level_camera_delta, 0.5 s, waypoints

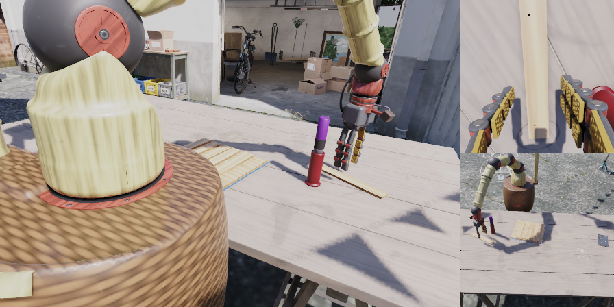R 387 368 801, -1 100 0, -80 0 -60, 62. Base. Camera 437, 2 41 91, 100 -4 0

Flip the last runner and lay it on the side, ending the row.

R536493455499500500500 B500500500
